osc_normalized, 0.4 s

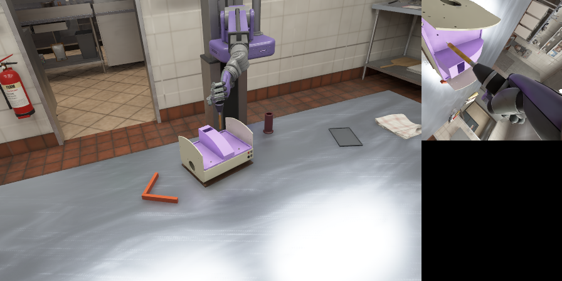R 650 -419 265, -5 -98 -19, 97 0 -25, 0, tips 36 65 102, 19 31 75, 5 29 74, -8 26 68, -19 29 65. Base. Camera 1608 -723 711, -80 27 -53, 35 93 -6

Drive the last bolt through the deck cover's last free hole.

[-0.003, -0.003, -0.092, 0.000, -0.004, 0.006, 1.00, 0.000, 0.000, 0.000, 0.000, 0.000, 0.000, 0.000, 0.000, 0.000, 0.000, 0.000, 0.000, 0.000, 0.000, 0.000, 0.000, 0.000, 0.000]
